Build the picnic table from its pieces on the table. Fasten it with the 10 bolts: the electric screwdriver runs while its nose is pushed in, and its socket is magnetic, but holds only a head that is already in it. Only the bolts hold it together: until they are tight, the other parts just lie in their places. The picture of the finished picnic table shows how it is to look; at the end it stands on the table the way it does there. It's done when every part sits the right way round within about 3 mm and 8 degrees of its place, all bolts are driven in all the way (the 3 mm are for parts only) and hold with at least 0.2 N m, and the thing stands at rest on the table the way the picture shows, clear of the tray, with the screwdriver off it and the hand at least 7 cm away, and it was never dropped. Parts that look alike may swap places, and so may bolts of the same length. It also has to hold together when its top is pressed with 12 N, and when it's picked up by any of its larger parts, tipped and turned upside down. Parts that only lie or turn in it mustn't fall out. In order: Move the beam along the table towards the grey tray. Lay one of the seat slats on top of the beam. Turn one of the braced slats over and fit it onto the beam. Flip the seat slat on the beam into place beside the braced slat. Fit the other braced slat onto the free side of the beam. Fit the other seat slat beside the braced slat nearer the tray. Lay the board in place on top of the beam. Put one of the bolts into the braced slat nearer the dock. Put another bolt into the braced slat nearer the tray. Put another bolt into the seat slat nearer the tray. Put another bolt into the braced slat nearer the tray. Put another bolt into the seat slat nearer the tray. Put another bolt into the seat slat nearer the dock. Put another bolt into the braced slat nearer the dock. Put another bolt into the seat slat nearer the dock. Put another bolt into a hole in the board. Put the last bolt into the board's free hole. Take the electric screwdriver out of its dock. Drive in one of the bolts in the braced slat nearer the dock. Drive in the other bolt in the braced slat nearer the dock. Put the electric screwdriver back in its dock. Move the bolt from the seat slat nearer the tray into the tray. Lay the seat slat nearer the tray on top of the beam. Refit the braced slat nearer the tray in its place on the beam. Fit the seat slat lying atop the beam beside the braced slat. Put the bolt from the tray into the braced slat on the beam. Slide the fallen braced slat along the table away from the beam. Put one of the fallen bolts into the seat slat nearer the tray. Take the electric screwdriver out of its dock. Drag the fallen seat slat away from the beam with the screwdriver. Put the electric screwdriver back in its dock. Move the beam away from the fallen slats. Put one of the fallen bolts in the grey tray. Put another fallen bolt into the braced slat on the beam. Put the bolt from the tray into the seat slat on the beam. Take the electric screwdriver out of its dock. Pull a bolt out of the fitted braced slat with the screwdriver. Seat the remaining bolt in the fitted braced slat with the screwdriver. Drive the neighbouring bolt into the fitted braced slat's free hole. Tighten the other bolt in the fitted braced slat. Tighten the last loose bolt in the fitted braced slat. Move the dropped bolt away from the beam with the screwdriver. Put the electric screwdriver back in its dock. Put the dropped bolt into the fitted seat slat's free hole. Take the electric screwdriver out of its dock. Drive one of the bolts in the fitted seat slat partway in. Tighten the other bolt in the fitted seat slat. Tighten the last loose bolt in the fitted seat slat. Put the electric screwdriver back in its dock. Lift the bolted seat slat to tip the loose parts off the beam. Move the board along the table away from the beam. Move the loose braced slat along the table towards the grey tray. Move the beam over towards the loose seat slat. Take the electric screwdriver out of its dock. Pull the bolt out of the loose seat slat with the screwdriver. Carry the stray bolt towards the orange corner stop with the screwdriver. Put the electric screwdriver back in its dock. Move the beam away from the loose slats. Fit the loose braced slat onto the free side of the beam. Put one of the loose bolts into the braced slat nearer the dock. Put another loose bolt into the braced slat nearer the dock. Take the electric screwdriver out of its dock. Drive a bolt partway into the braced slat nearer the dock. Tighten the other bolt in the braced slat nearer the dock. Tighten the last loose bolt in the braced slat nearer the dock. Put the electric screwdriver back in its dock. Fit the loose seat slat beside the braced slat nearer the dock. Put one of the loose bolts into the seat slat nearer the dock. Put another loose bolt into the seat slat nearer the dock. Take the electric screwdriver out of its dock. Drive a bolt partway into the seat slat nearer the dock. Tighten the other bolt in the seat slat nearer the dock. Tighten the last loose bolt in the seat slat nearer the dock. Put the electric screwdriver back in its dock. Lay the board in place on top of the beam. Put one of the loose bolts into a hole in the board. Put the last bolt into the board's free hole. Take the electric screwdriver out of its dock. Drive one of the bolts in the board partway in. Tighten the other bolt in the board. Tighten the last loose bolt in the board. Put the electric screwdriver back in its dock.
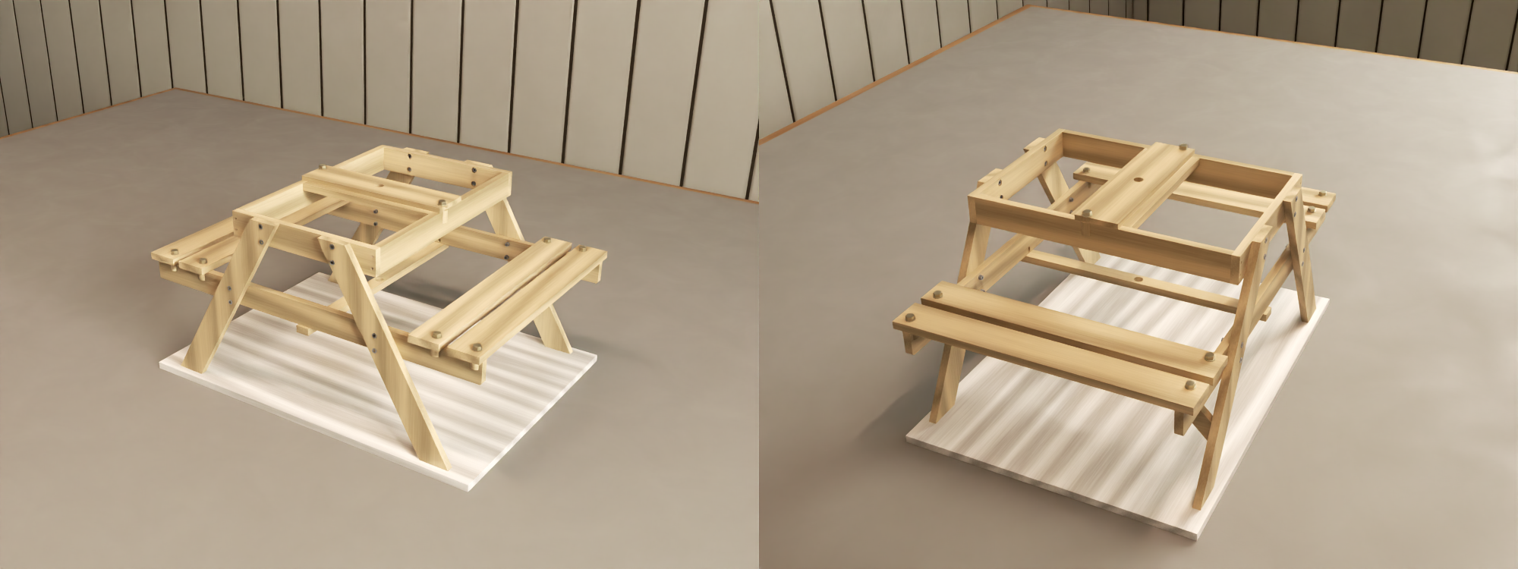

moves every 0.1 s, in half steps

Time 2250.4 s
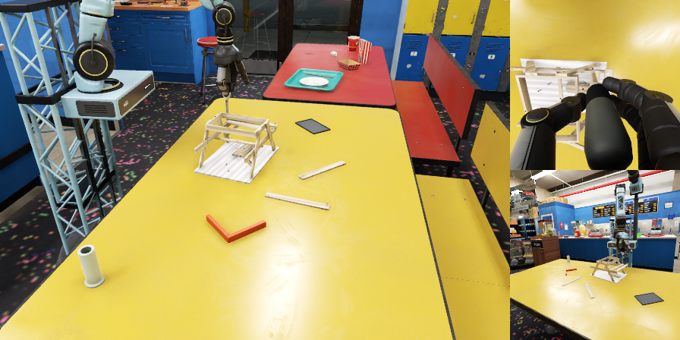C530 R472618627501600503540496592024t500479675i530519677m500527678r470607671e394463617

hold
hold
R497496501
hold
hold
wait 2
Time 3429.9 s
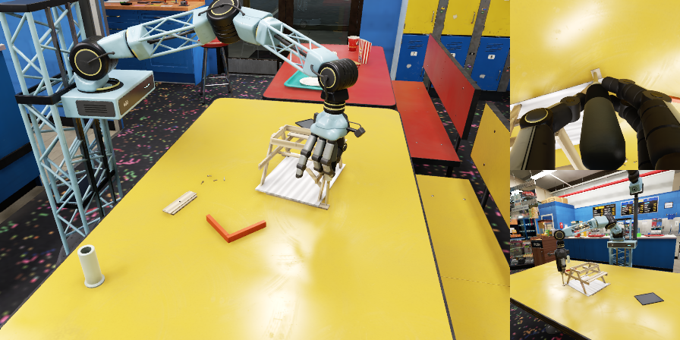C530 R553642515498600499427498432025t500478675i530518677m500526678r470595676e476549598

hold
hold
hold
R498494499500486500500
R498494499500464500500
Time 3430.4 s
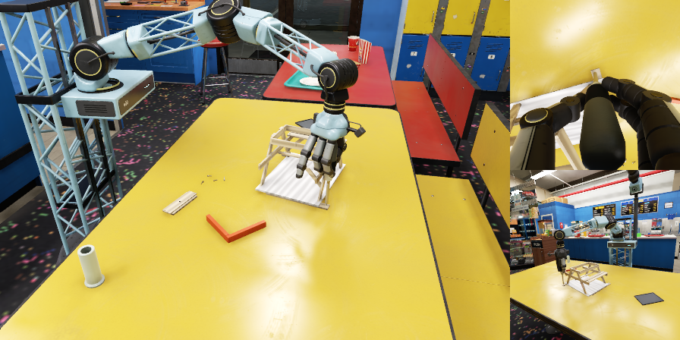C530 R553642515498600499429498429025t500478675i530518677m500526678r470595676e476549597

R496496498500450500500
R496496495500446500500e496492498
R496494495500444500500
R497496496498444499500
R497494496498446499500
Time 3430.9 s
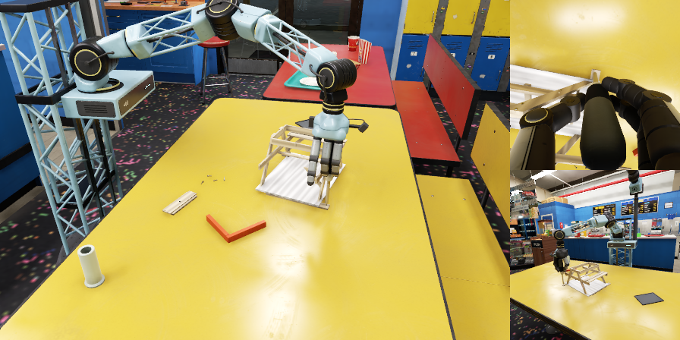C530 R552642514499600498473498404024t500478675i530518677m500526678r470595676e475546596

R497494496500446500500
R497494496500446500500
R497494496500446500500e495490493
R500494496500446500500
R500496496500446500500
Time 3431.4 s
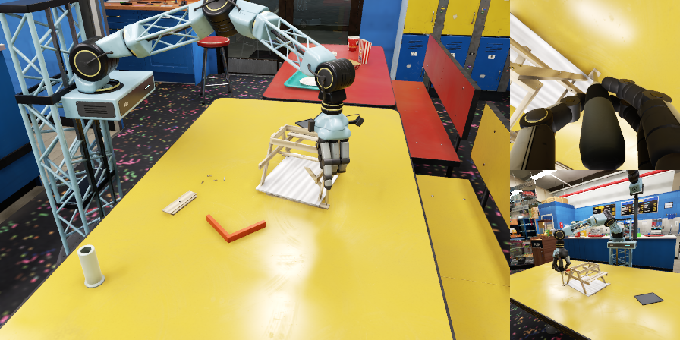C530 R552642513500600498524498403025t500478675i530518677m500526678r470595676e473543593

R500496496501446498500
R502496496501446498500
R502496496500446500500e496492491
R500496496498446499500
R501494498498460499500
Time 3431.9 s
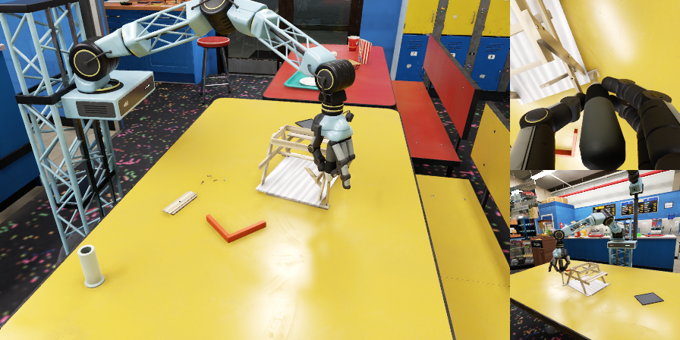C530 R552642511501600498565498424024t500478675i530518677m500526678r470595676e472540590

R501494498500482500500
R500496500
hold
hold
hold
